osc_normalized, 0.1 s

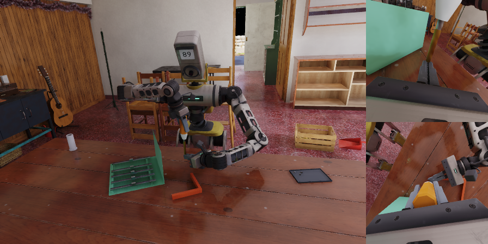R 376 17 984, -19 18 -97, 69 72 0, 33. L 386 23 837, -50 -83 -25, -85 52 0, 2. Base. Camera 1347 304 1417, -89 -27 -37, -26 96 -6

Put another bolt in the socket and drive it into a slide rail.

[-0.001, -0.003, 0.007, 0.000, 0.000, 0.000, 0.59, 0.000, 0.000, 0.000, 0.000, 0.000, 0.000, 1.00, 0.000, 0.000, 0.000]
